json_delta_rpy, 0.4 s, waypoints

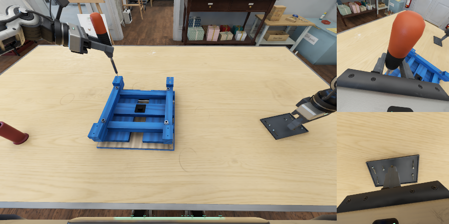R 379 -475 31, 0 0 -100, -31 95 0, 0. L 605 224 225, 44 -75 -49, -86 -50 0, 36. Base. Head 0 52. Camera 115 0 457, 62 0 -79, 0 -100 0

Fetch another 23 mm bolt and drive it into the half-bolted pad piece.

{"right": {"position": {"x": 0.2, "y": 0.1, "z": -0.1}}, "left": {"position": {"x": 0.2, "y": -0.2, "z": -1.4}, "rotation": {"roll": 0.1, "pitch": 0.0, "yaw": 0.0}, "grip": 0.24}}
